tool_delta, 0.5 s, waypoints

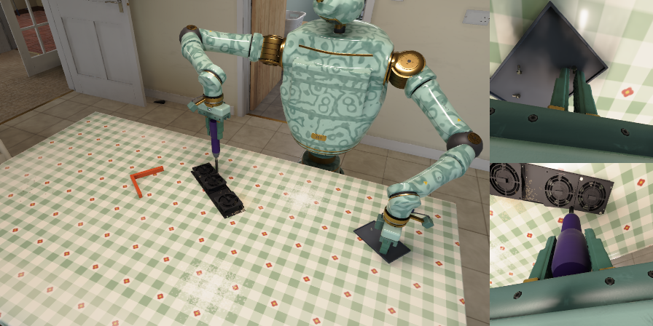R -103 615 1043, 0 100 0, -80 0 60, 37. L 434 806 685, 0 100 0, -47 0 -89, 8. Base. Camera 821, 0 58 81, 100 -1 0

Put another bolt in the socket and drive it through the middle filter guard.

R500500499500500500490 L500500500500500500497 B500500500
